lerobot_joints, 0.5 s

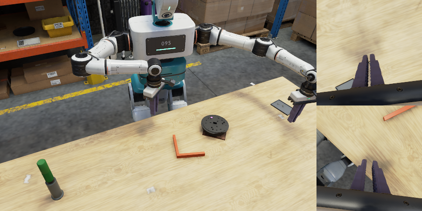R joints 99 35 -96 121 -82 86 -145, 350 -106 108, -3 -1 -100, 77 -64 -2, 15. L joints 84 56 -82 43 -92 91 -12, 527 561 75, 0 -6 -100, 2 -100 6, 6. Torso joints 285. Base. Camera 1249 -288 927, -74 17 -65, 22 98 0
{"right_j1.pos": 99.2, "right_j2.pos": 34.7, "right_j3.pos": -96.2, "right_j4.pos": 120.7, "right_j5.pos": -82.5, "right_j6.pos": 85.8, "right_j7.pos": -145.2, "right_grip.pos": 12, "left_j1.pos": 84.4, "left_j2.pos": 55.9, "left_j3.pos": -81.7, "left_j4.pos": 42.7, "left_j5.pos": -91.6, "left_j6.pos": 91.1, "left_j7.pos": -11.9, "left_grip.pos": 5, "t1.pos": 284.8, "forward.pos": 0.0, "left.pos": 0.0, "turn_left.pos": 0.0}

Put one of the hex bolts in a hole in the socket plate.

{"right_j1.pos": 99.2, "right_j2.pos": 34.7, "right_j3.pos": -96.2, "right_j4.pos": 120.7, "right_j5.pos": -82.5, "right_j6.pos": 85.8, "right_j7.pos": -145.2, "right_grip.pos": 12, "left_j1.pos": 75.5, "left_j2.pos": 56.9, "left_j3.pos": -71.7, "left_j4.pos": 46.2, "left_j5.pos": -70.5, "left_j6.pos": 98.3, "left_j7.pos": -45.5, "left_grip.pos": 0, "t1.pos": 284.8, "forward.pos": 0.0, "left.pos": 0.1, "turn_left.pos": 0.0}
